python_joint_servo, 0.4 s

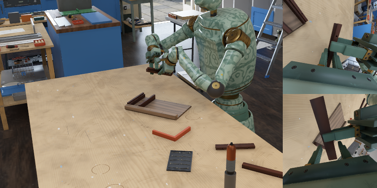R joints 64 31 -49 118 91 -83 85, 504 -5 917, 25 71 -66, -24 71 67, 52. L joints 56 28 -45 124 88 -91 89, 470 1 904, 24 -70 -67, -24 -71 66, 15. Torso joints 214. Base. Camera 1201 1908 1598, -28 -88 -38, -94 33 -6
right.servo_j([1.116, 0.537, -0.858, 2.060, 1.589, -1.457, 1.478])
right.gripper.move(0.052)
left.servo_j([0.981, 0.489, -0.784, 2.170, 1.544, -1.588, 1.549])
left.gripper.move(0.015)
torso.move(0.214)
base.move(0.000, 0.000, 0.000)

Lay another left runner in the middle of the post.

right.servo_j([1.128, 0.577, -0.842, 2.094, 1.631, -1.464, 1.490])
left.gripper.move(0.007)
